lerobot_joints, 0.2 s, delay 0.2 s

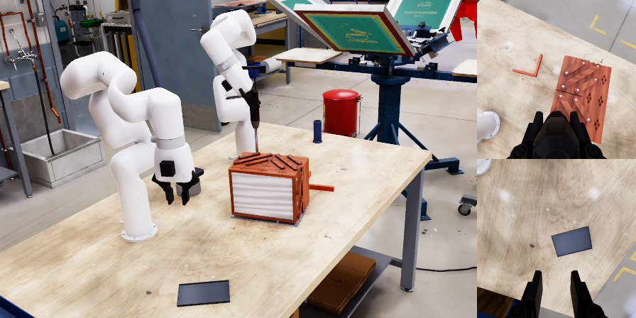R joints 0 -24 -17 129 -7 74 -127, 399 -450 290, 0 0 -100, 91 41 0, 34. L joints 40 -27 21 118 -21 87 -91, 298 71 399, 44 26 -86, 49 -87 -1, 32. Camera 1299 -1315 907, -57 73 -39, 80 59 -7
{"right_j1.pos": 0.3, "right_j2.pos": -24.0, "right_j3.pos": -16.6, "right_j4.pos": 129.0, "right_j5.pos": -7.0, "right_j6.pos": 74.3, "right_j7.pos": -126.9, "right_grip.pos": 39, "left_j1.pos": 40.2, "left_j2.pos": -26.9, "left_j3.pos": 20.5, "left_j4.pos": 118.0, "left_j5.pos": -21.4, "left_j6.pos": 87.0, "left_j7.pos": -91.1, "left_grip.pos": 36}

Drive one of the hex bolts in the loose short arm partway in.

{"right_j1.pos": 0.3, "right_j2.pos": -24.0, "right_j3.pos": -16.6, "right_j4.pos": 129.0, "right_j5.pos": -7.0, "right_j6.pos": 74.3, "right_j7.pos": -126.9, "right_grip.pos": 39, "left_j1.pos": 40.7, "left_j2.pos": -27.6, "left_j3.pos": 20.0, "left_j4.pos": 116.1, "left_j5.pos": -21.9, "left_j6.pos": 88.0, "left_j7.pos": -94.6, "left_grip.pos": 0}
